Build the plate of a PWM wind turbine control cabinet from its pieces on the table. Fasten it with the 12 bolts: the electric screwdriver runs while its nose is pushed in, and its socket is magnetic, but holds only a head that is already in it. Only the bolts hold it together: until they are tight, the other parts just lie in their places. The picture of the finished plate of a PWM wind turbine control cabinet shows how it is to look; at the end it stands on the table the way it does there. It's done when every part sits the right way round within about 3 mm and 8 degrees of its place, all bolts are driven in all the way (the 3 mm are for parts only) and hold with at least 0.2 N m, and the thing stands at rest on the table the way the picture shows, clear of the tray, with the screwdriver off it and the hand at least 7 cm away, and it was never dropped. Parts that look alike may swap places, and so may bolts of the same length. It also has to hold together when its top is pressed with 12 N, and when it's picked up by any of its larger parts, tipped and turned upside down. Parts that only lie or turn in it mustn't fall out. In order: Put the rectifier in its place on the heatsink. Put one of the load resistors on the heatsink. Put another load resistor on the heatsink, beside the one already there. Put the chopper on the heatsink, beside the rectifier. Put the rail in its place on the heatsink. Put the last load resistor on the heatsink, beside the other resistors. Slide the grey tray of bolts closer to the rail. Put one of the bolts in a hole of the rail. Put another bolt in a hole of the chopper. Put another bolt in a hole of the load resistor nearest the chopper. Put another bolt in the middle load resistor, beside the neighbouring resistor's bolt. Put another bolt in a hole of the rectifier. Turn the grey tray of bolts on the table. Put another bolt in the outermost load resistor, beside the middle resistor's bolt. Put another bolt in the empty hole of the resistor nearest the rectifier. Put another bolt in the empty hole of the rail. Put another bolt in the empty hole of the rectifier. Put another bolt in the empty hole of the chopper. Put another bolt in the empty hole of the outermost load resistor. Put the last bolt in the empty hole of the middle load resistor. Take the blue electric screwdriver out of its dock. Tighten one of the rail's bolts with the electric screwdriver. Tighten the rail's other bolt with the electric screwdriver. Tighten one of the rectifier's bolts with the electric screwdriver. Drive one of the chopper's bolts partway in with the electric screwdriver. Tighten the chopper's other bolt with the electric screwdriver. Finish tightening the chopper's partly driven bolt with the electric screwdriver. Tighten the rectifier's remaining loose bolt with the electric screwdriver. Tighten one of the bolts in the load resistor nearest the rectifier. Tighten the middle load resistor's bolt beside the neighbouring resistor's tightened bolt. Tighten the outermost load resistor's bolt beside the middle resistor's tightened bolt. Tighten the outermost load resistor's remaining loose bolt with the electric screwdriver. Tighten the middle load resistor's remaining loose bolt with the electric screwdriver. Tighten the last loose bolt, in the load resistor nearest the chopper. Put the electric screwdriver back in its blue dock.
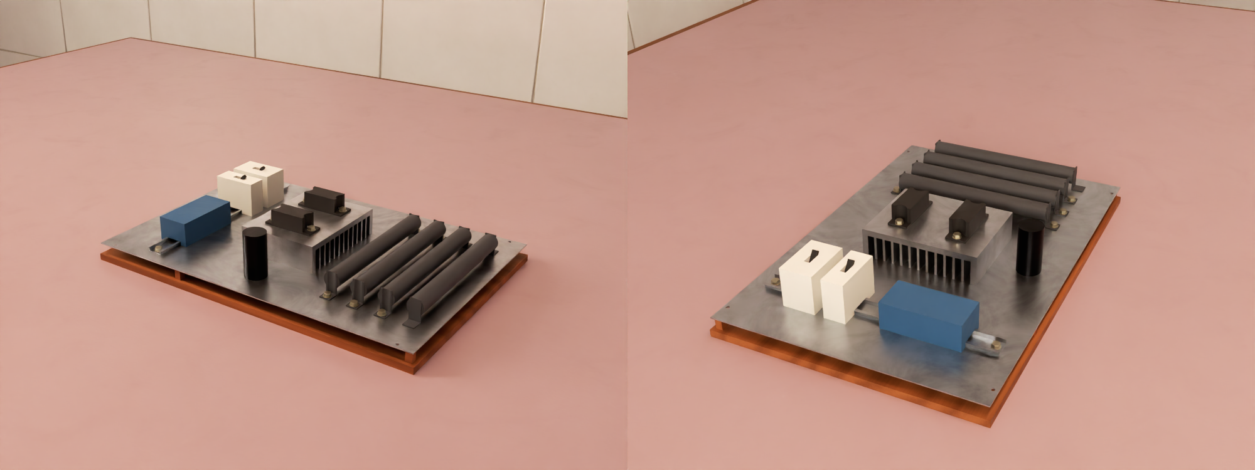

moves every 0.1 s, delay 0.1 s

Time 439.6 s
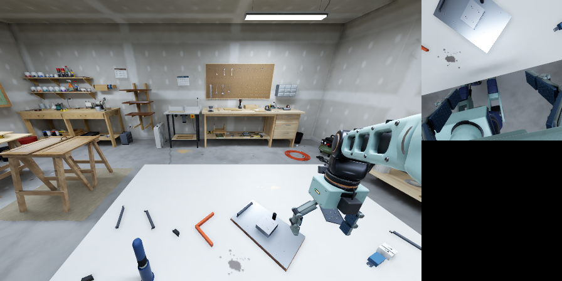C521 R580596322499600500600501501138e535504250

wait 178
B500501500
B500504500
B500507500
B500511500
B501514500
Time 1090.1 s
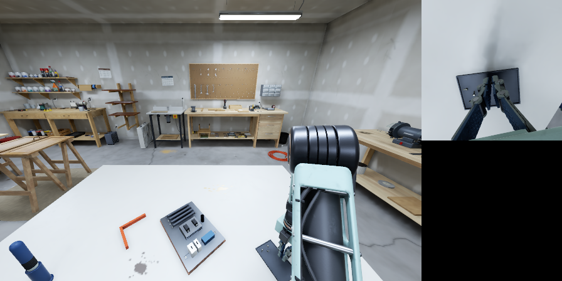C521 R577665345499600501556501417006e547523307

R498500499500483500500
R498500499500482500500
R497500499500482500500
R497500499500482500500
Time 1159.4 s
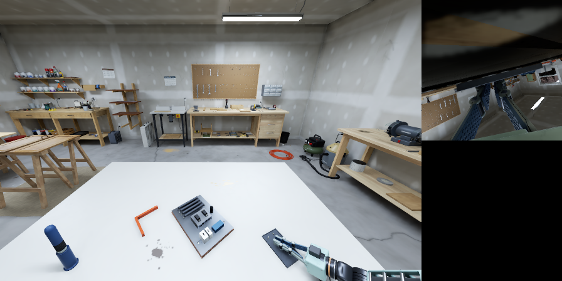C521 R580669361434530569428500431011e619571274

hold
R500501500
hold
hold
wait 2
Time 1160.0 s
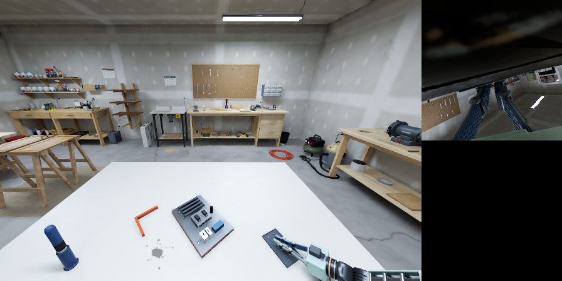C521 R581669361434530569428500431012e619571275

hold
hold
hold
hold
hold
hold
R499500500
R499501500
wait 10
R499500500500500499500
R499500500500500498500
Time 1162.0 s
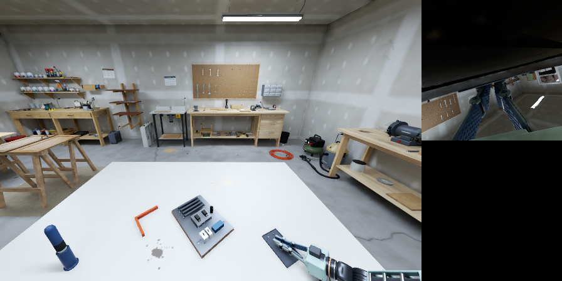C521 R580669361434530569428500431011e619571275

hold
R500501500
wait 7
R500501500500500500489
hold
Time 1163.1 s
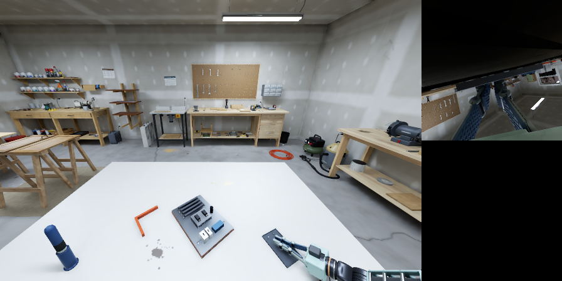C521 R580669361434530569428501431011e619571274

hold
hold
hold
hold
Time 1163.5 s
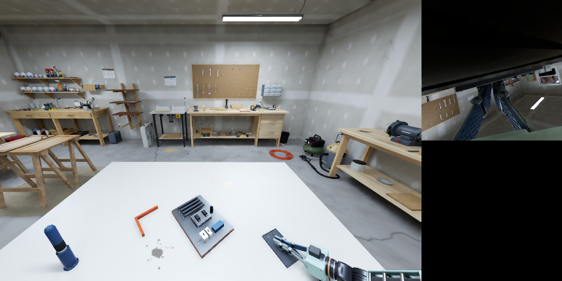C521 R580669361434530569428501431006e619571274

hold
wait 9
R501499500
R501497500
R500494500
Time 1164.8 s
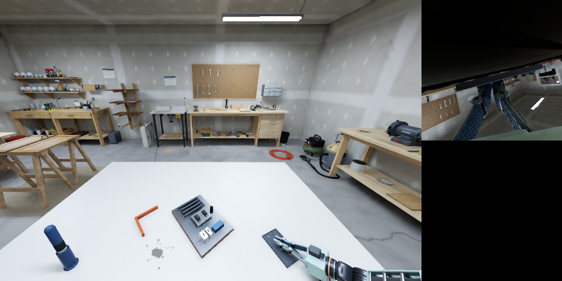C521 R580669361434530569428501431006e619571274

R498491501500499500500
R495489501499499500500
R489484502497498501500
R483480504495497502500
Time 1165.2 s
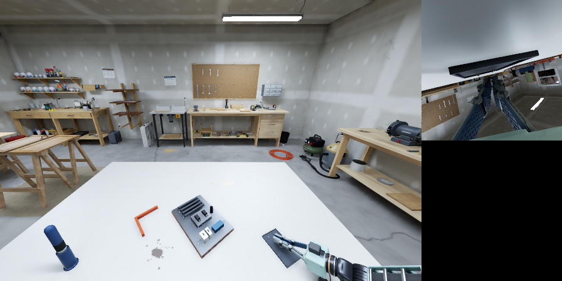C521 R578663362433532567429499430006e616565275

R476476507492495503500
R469475509490494503500
R463478511488494502500
R459482512487495500500
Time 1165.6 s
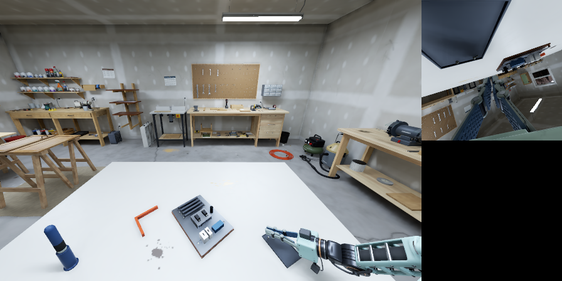C521 R567654365428537558434488426006e610555281

R458489511486495497500
R458494510485496494500
R463497510486497492500
R466498510486498489500
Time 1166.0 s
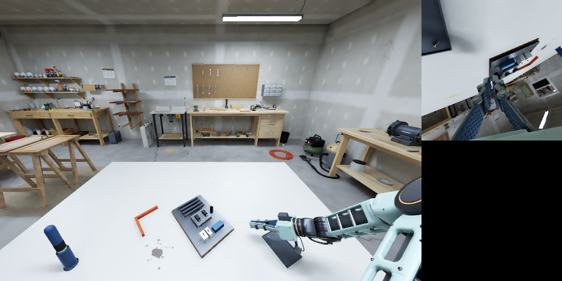C521 R549650369427553544438476426006e596541292

R470499509487498487500
R472500508488499486500
R476500506489500486500
R477499506489500485500
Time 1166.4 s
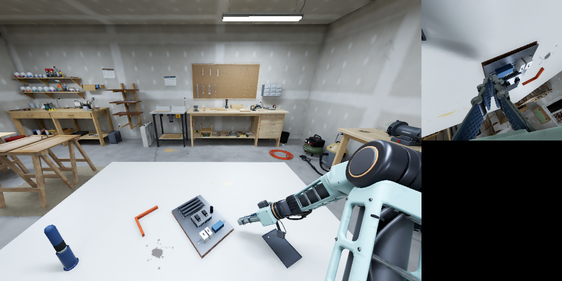C521 R536649373439573530434474429006e576530300

R479499507490500484500
R480500507490500484500
R482500506491500484500
R482500505491500484500
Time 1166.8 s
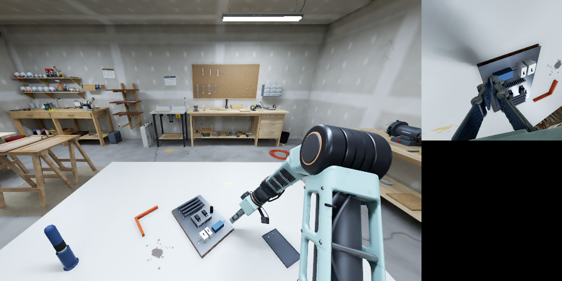C521 R526649376458589518429480433006e555523305

R482501505491501484500
R483502505492501484500
R483502505492500483500
R484503504492500483500
